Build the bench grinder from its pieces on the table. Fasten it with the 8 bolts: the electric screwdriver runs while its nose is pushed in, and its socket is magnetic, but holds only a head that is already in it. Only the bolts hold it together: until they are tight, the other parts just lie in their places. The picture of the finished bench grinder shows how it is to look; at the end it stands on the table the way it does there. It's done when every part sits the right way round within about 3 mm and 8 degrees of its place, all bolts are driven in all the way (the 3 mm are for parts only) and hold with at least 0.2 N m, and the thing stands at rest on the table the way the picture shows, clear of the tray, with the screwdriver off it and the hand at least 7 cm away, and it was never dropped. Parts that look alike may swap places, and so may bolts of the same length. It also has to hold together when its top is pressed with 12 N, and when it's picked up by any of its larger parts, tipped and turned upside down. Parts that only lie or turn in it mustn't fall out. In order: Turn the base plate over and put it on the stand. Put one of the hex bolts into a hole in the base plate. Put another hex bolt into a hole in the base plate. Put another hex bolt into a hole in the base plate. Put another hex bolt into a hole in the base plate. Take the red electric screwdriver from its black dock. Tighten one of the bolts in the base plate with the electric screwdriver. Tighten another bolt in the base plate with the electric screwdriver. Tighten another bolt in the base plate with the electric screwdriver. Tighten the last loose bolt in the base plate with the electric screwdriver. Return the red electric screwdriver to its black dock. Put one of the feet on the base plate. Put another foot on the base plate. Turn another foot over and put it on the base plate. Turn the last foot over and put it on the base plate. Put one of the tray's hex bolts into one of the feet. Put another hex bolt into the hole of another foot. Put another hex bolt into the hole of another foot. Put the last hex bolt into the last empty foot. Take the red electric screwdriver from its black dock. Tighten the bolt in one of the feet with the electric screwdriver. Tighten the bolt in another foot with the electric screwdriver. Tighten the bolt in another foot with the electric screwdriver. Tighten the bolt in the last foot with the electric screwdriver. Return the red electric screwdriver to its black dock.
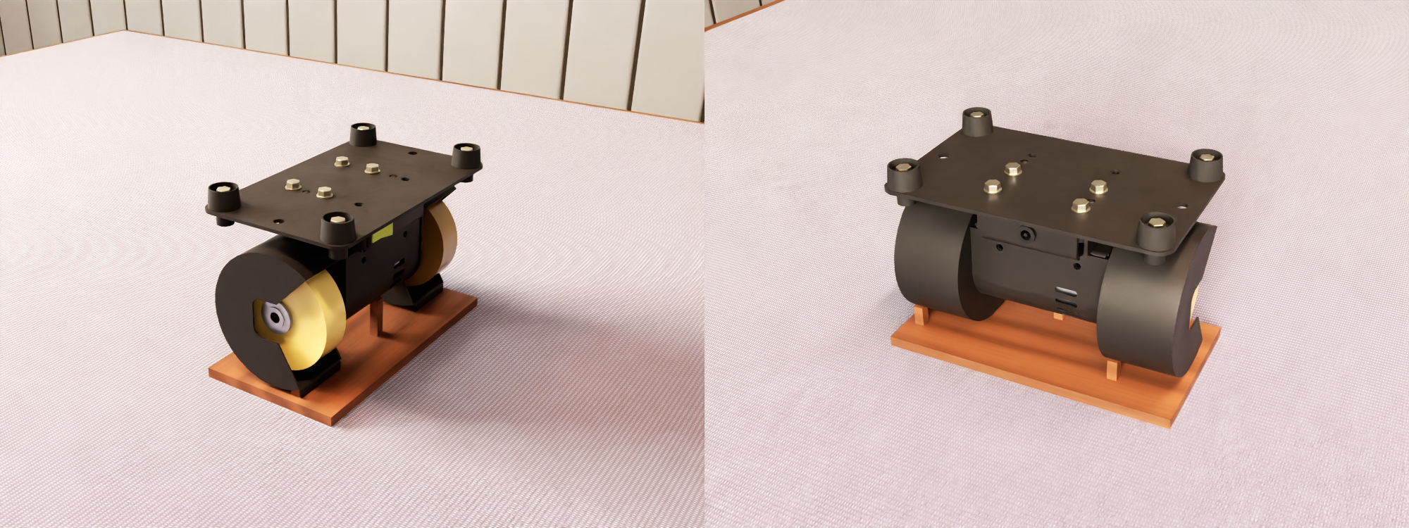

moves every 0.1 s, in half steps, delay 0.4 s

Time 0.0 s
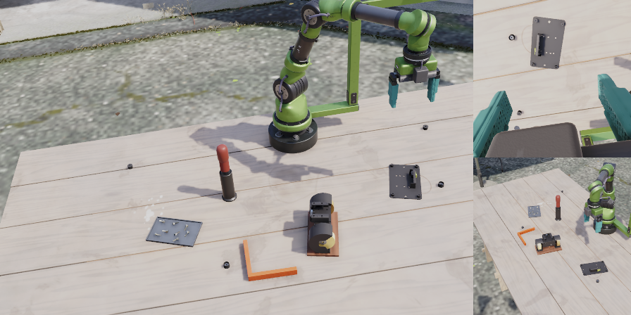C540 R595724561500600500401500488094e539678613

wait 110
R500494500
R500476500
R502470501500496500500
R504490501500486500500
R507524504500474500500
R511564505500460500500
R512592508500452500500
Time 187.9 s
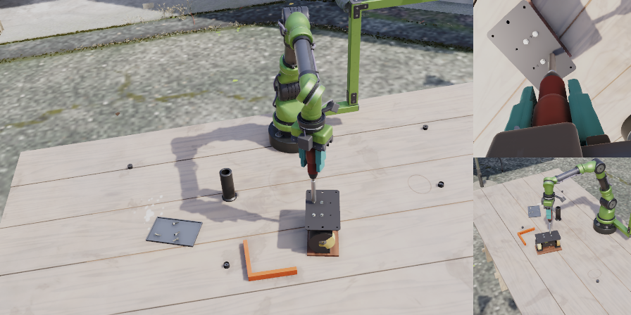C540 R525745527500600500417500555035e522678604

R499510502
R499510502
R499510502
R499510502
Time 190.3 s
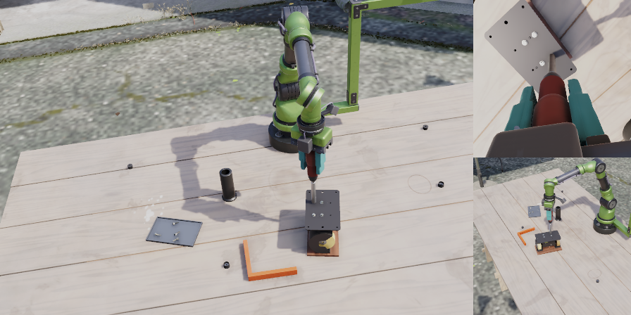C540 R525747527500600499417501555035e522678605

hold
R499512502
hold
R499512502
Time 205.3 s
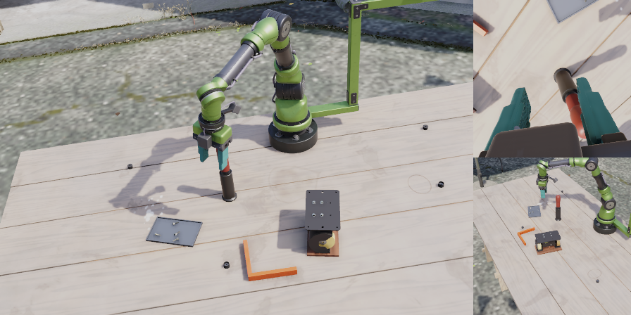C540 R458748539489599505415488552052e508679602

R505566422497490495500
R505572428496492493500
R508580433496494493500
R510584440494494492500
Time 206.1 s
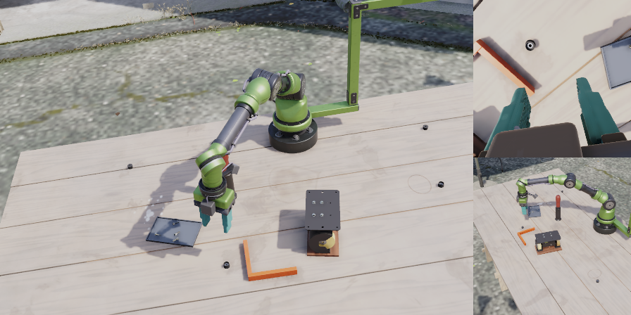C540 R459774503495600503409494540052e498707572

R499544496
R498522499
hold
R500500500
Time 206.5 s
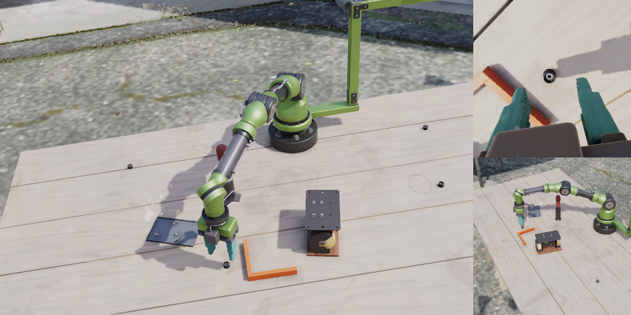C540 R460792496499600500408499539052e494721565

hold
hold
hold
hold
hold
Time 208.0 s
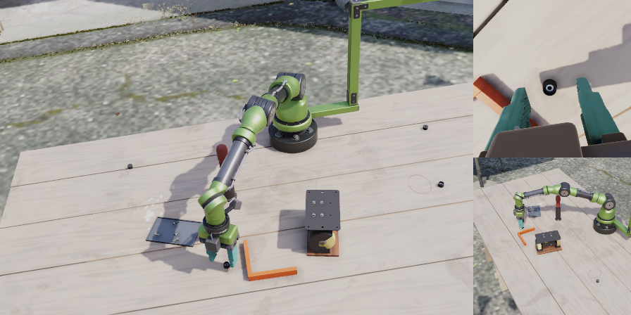C540 R460797496500600500408500539052e493723565

R502510499
R500510500
R498510501
R498508501
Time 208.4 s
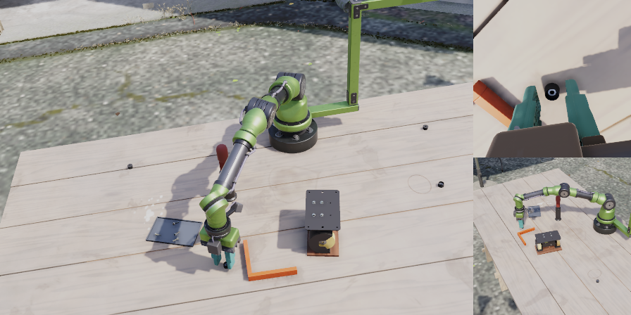C540 R461800496500600500408500539030e493725564

R500508500
R500508500
R500508500
R500506500
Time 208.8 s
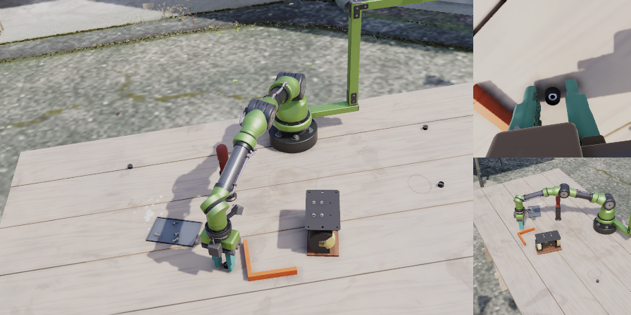C540 R461802496500600500408500539030e493725564

R500506500
hold
R500504500500500500471
hold
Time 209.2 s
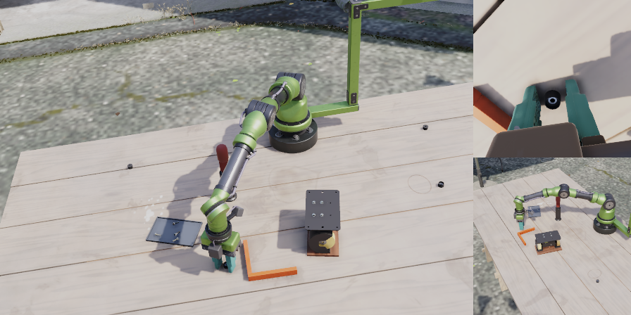C540 R461804496500600500408500539030e493726564

hold
hold
hold
hold
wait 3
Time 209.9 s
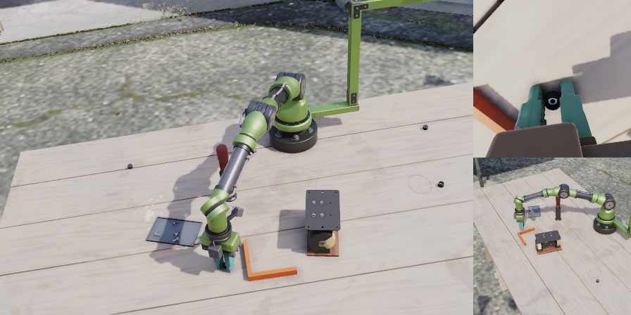C540 R461804495500600500408500539017e493726564

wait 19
R500500500
R500484500
R506462502500498500500
R520440502500496500500
R539428503500492500500
R560432504500486500500
R580440506501484498500
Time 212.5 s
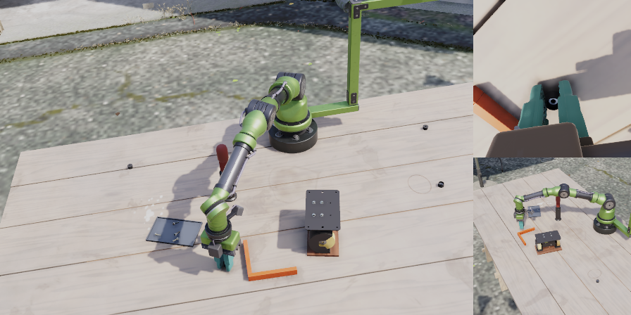C540 R461802496500600500408500539017e493726564

R590446507502482499500
R592450505502482501500
R594454506500482500500
R596460508500480500500
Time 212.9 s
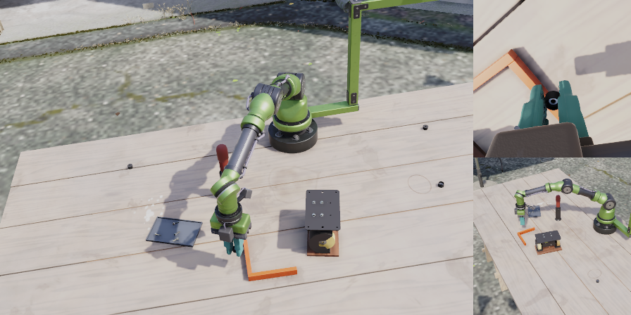C540 R471787496500600499405500531017e499715567

R593468510500480500500
R589474510501482498500
R587478508501482498500
R590484507500482500500
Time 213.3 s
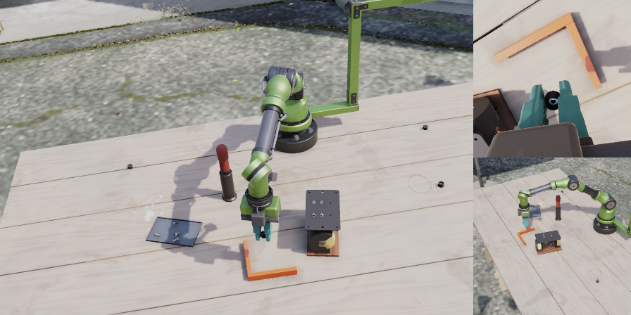C540 R492776497500600499402500518017e509704571

R592490507502482501500
R591494509500480500500
R587500508500482500500
R577508507501484498500
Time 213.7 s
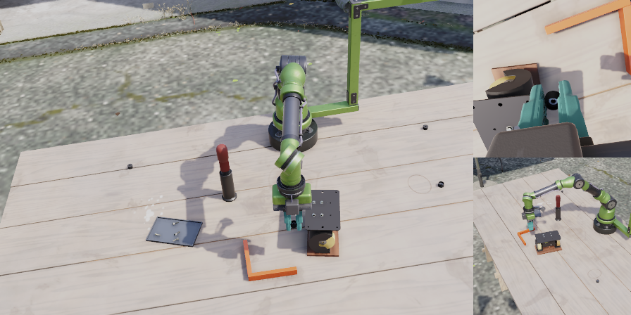C540 R512771499500600499400500503017e517699575

R555522504501488498500
R532532504500494500500
R514530502
R502520501
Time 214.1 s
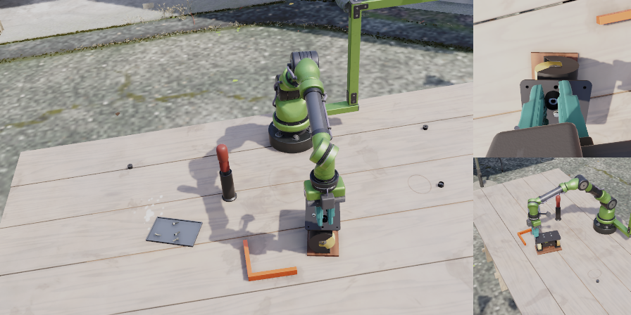C540 R532770500500600500401500490017e525697577

R500510500
hold
hold
hold
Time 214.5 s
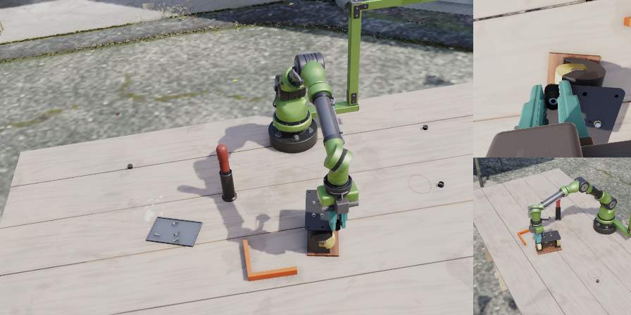C540 R538776501500600500401500485017e529699576

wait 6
R500502500
R500506500
R500508500
R502508501
R500508500
R500504500
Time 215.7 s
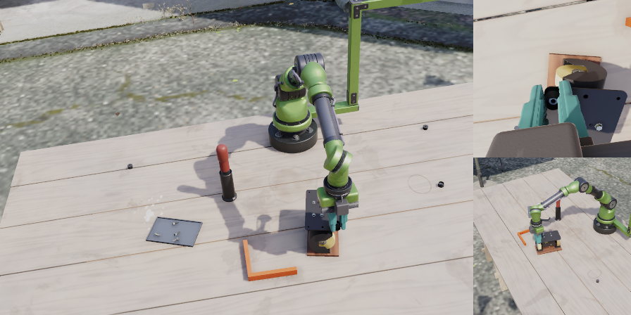C540 R538777501500600500401500485017e529699576

R500502500500498500514
R500502500500498500512
R500502500500500500500
hold
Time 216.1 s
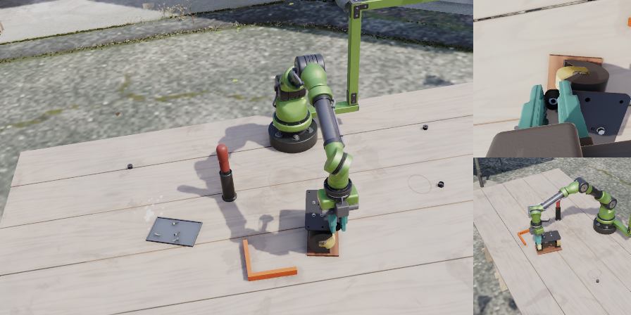C540 R538778501500600500401500485017e529699575

hold
hold
hold
hold
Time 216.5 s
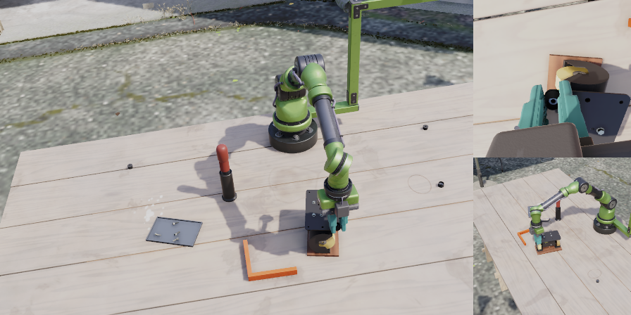C540 R538778501500600500401500485022e529699575

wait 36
R496496499
R496484499
R502462501
R505438504500498500500
R521448515500494500500
R543476530500488500500
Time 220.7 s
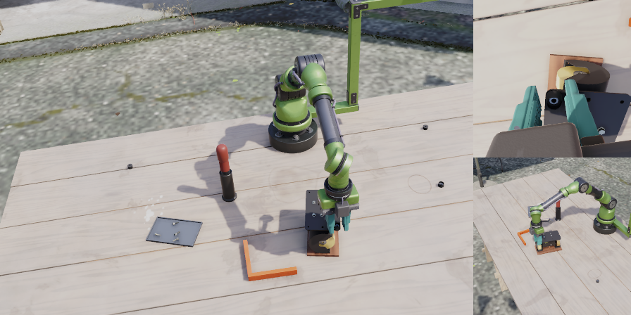C540 R538778501500600500401500485029e529699575

R564504545500482500500
R576516553500480500524
R585520557500478500500
R588522560500476500500
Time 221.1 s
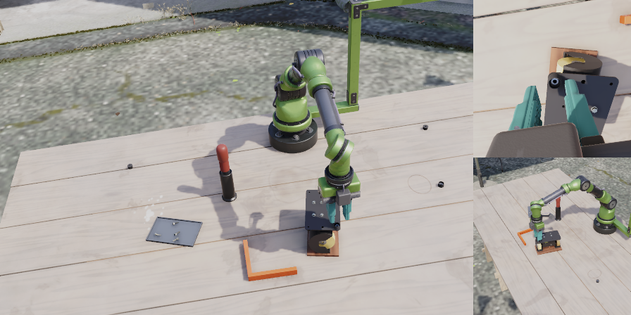C540 R540768502500600500401500483029e529696578

R587524558500476500500
R585524555500476500500
R585524557500476500500
R586522560500478500500
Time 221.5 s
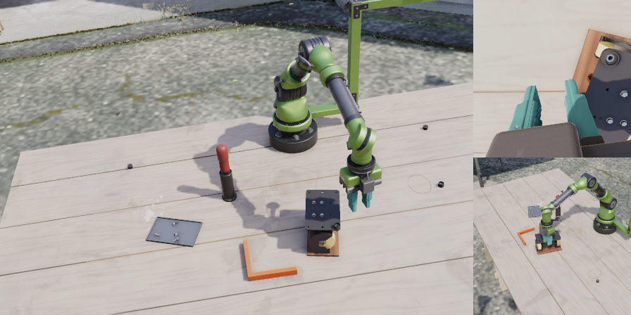C540 R556770513500600500405500469029e534691585

R584520561502478501500
R582520561502476499500
R582520561501476498500
R584522559500478500500
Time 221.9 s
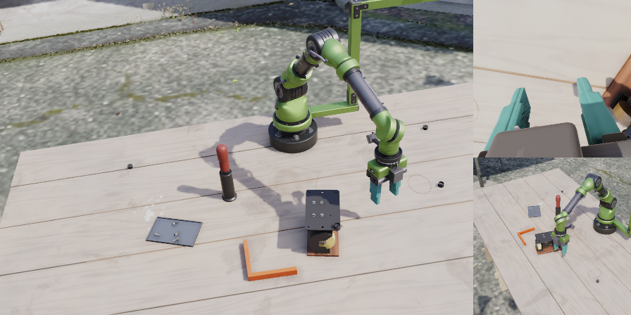C540 R575776526500600499413500452053e540690589

R585522557500478500500
R585520557500476500500
R583522557500476500500
R581524556501478498500
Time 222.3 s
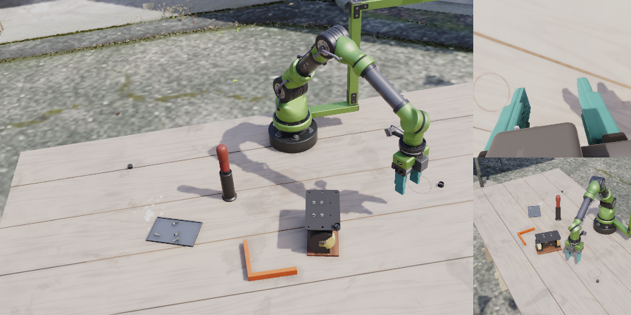C540 R594780539500600500423500437053e547691592

R568532546501482498500
R549544532500488500500
R528546517500494500500
R511538505
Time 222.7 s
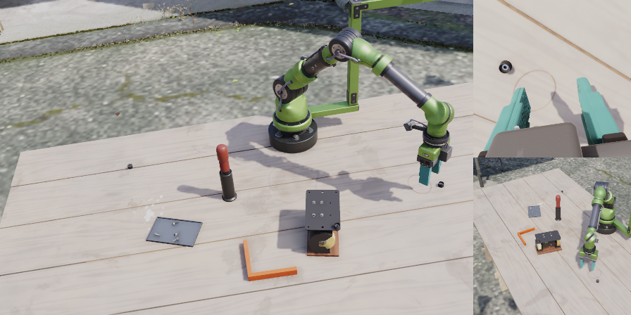C540 R613785551500600500435500424053e557695594

R502522501
hold
R498502499
hold
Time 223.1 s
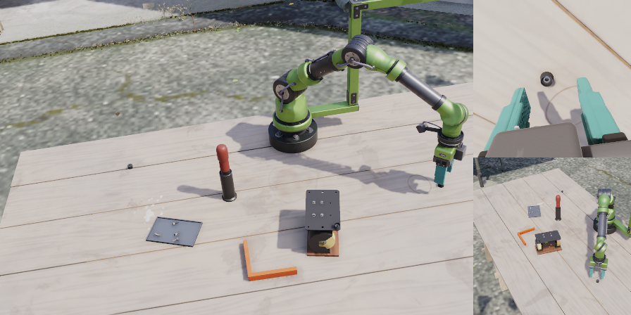C540 R624794559500600500443500418053e565702594

hold
hold
hold
hold
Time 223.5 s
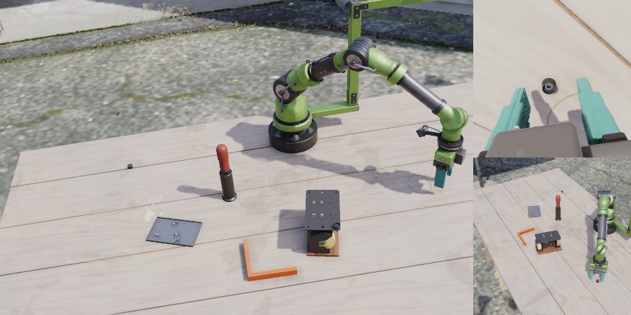C540 R624797559500600500443500418053e565703594

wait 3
R501502502500500500478
R501506502
R503510503
R503512503
R503510503
R501510502
R501510502
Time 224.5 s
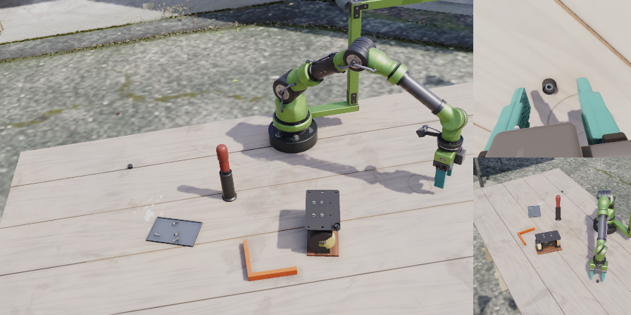C540 R625797559500600500443500418053e565703594

R501510502
R501508502
R500508500
R500510500
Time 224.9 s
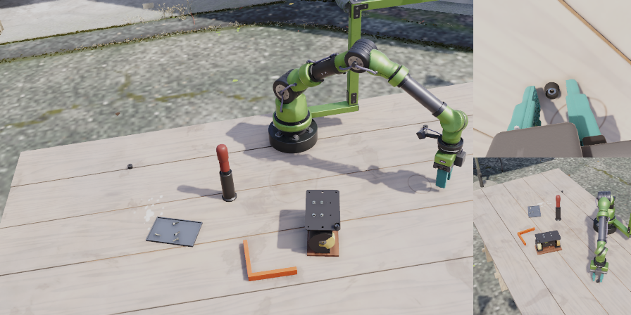C540 R625800560500600500443500418031e566704593

R500508500
R500508500
R500506500
R500504500
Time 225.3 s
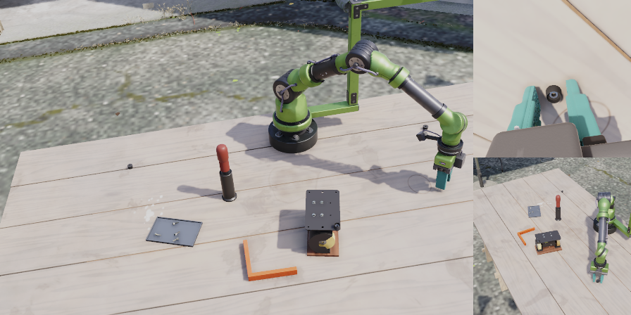C540 R625802560500600500443500418031e567705593

R500502500
R500502500
R500502500498498499470
hold
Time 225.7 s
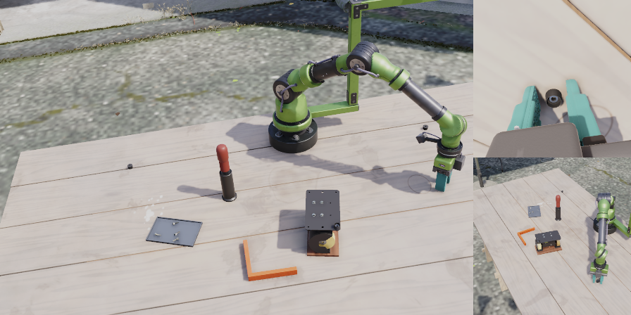C540 R625803560500600500443500418031e567706593

R500500500500500500500
hold
hold
hold
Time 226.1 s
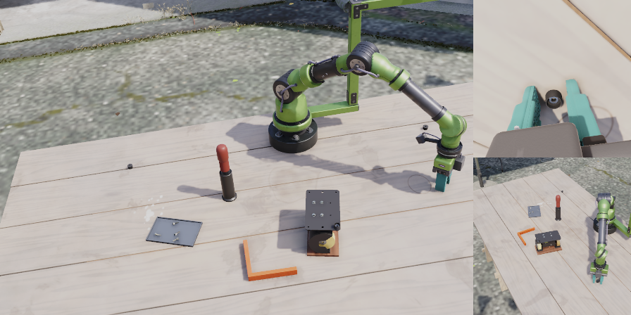C540 R625804560500600500443500418031e567706593

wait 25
R500484500
R498464499
R484448491500506500500
R466440481500512500500
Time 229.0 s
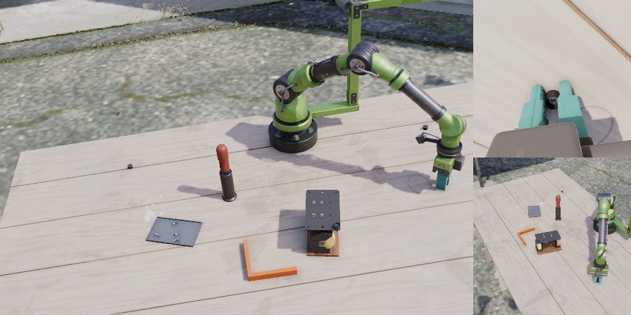C540 R625804560500600500443500418017e567706593

R443444468500520500500
R425452458502528501500
R416458453502532501500
R412458454500532500500
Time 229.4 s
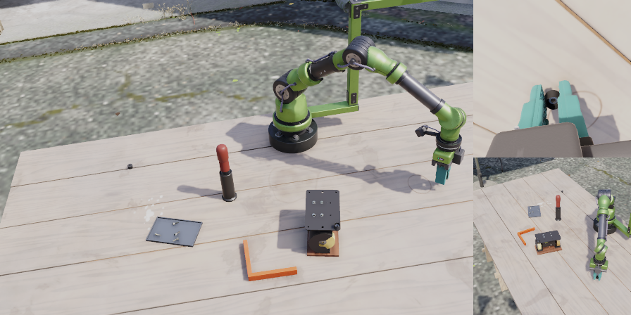C540 R623795559500600500441500420017e565702594

R412462454500530500500
R412466452499530502500
R413468450501532502500
R410472452502532501500
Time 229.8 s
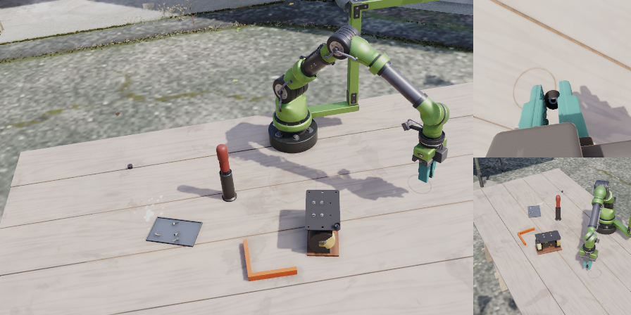C540 R606785550501600500425501434017e554693595

R410476452500532500500
R411476450499532502500
R411480448500530500500
R414482446500530500500
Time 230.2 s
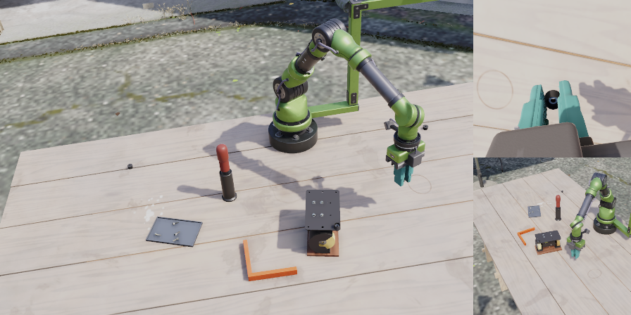C540 R587777539501600500411501454017e545687596

R413486450500532500500
R412490454499532502500
R409492455499532502500
R410494452500530500500
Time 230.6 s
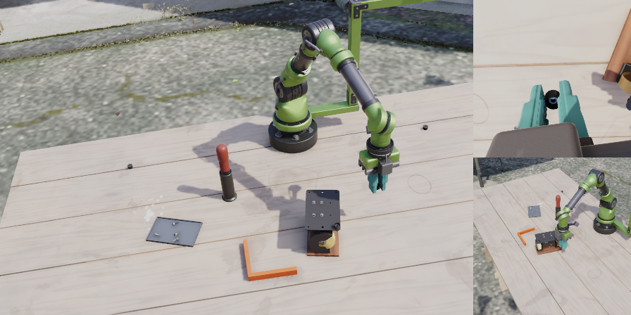C540 R566772528501600500403501476017e537685595

R410496452500530500500
R410496452498532501500
R415500451498532499500
R420508453500528500500
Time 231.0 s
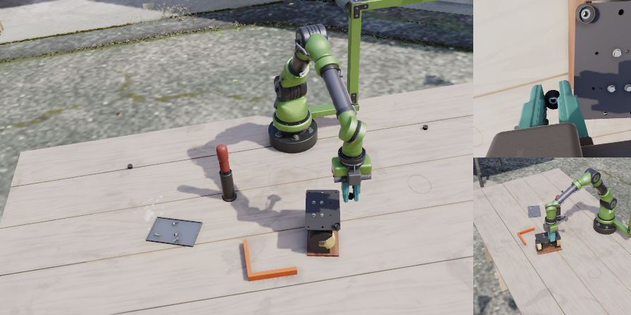C540 R547770518500600500400500500017e532686591

R436520464500522500500
R457530476500516500500
R478530489
R492524498
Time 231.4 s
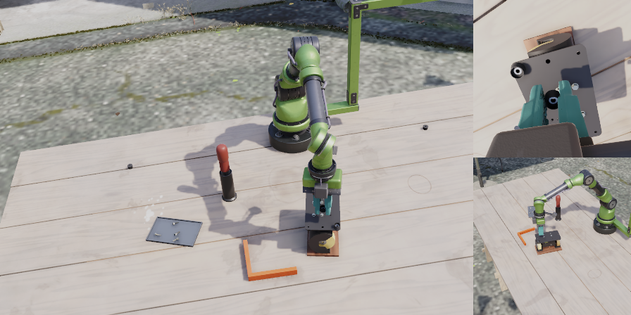C540 R527769508501600500403501524017e527690584

R500514500
hold
hold
hold
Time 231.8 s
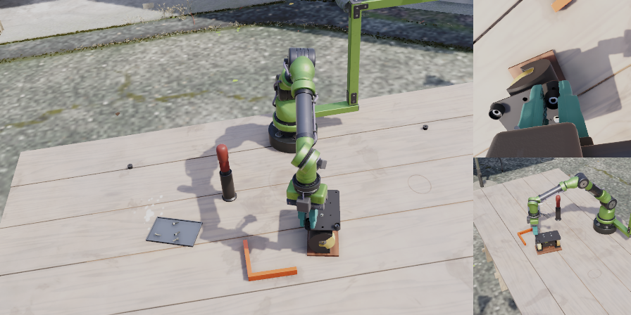C540 R519775504501600500406500533017e523695578

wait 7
R498504499
R498508499
R498510499
R500508500
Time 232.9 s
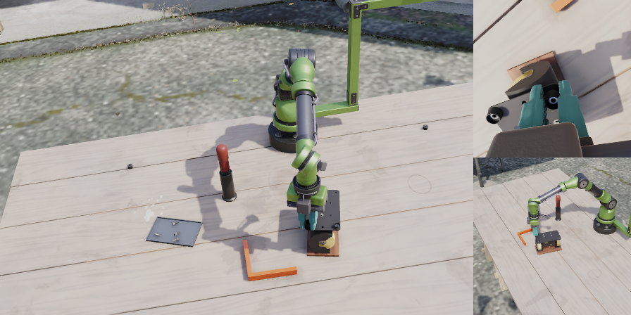C540 R519776504500600500406500533017e523696578

R500506500
R500502500500500500515
R500502500500500500512
hold
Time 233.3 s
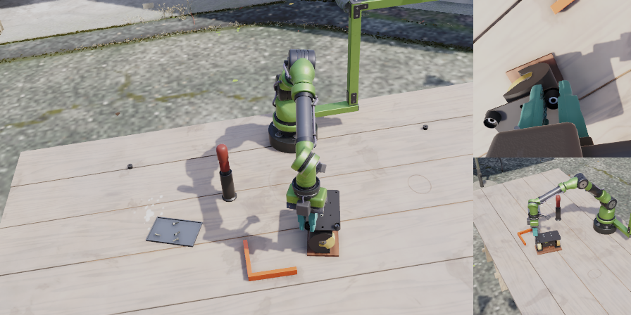C540 R519778504500600500406500533017e523696577

hold
hold
hold
hold
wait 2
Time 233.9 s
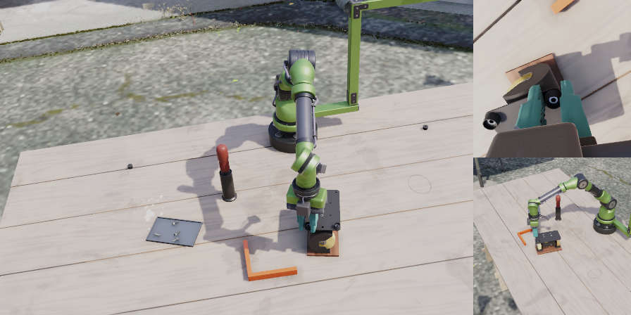C540 R519778504500600500406500533028e523696577

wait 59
R499498502
R500488500
R502472501
R503448503
R511440512500494500500
R528460532500482500500
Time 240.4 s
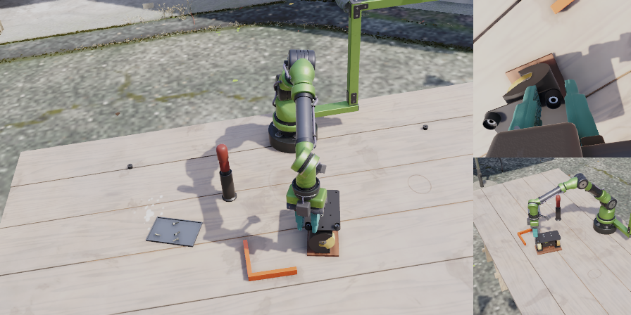C540 R519778504500600500406500533029e523696577

R543486551500472500500
R553502564500466500500
R559510574500460500500
R563516580500458500500
